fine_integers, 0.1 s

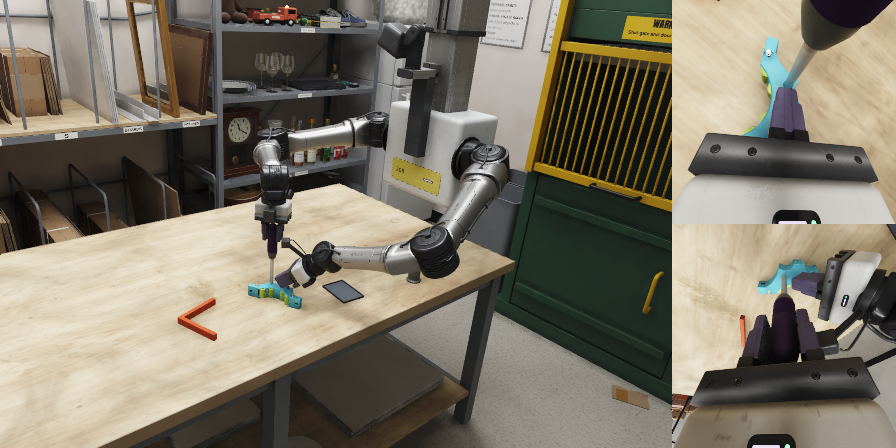R 562 -87 194, 0 0 -100, -67 74 0, 30. L 547 -55 56, 46 -64 -61, -81 -59 0, 0. Base. Camera 1319 1095 834, -59 -71 -39, -78 62 7
56188,-8676,19400,-11336,29295,24,2957,54724,-5534,5630,22311,-11369,10990,0,0,0,0

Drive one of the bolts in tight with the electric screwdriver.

55905,-8728,18632,-11332,29324,-26,0,54357,-5373,4553,22468,-11388,10818,0,1,7,0
